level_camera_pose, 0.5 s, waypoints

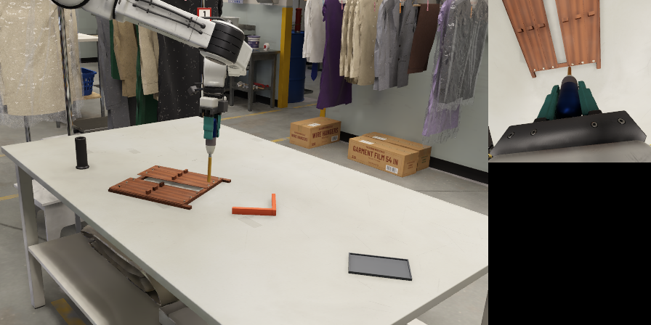R -93 452 1634, -4 100 -7, 42 8 91, 34. Base. Camera 644, 1 32 95, 100 -3 0
R477613658496600493542508591034 B500500500

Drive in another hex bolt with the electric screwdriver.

R477613659499600499542501591000
